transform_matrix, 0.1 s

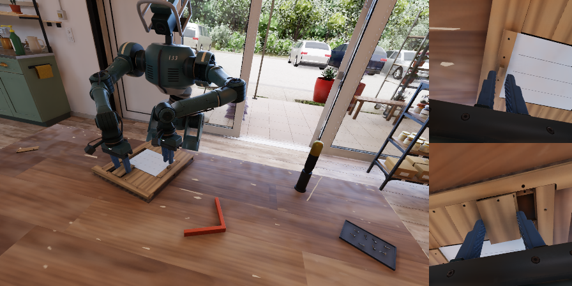R 565 27 48, -6 7 -100, -23 -97 -6, 49. L 495 194 79, -2 1 -100, -23 -97 0, 16. Base. Camera 1100 490 563, -85 -15 -51, -23 97 8
right matrix: 0.972 -0.229 -0.056 0.565 -0.225 -0.972 0.072 0.027 -0.071 -0.057 -0.996 0.048; gripper: 0.049
left matrix: 0.973 -0.232 -0.021 0.495 -0.232 -0.973 0.009 0.194 -0.023 -0.004 -1.000 0.079; gripper: 0.016
base: 0.000 0.000 0.000

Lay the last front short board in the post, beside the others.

right matrix: 0.973 -0.227 -0.032 0.566 -0.225 -0.972 0.069 0.027 -0.047 -0.060 -0.997 0.046; gripper: 0.044
left matrix: 0.972 -0.232 -0.021 0.495 -0.232 -0.973 0.009 0.194 -0.023 -0.004 -1.000 0.080
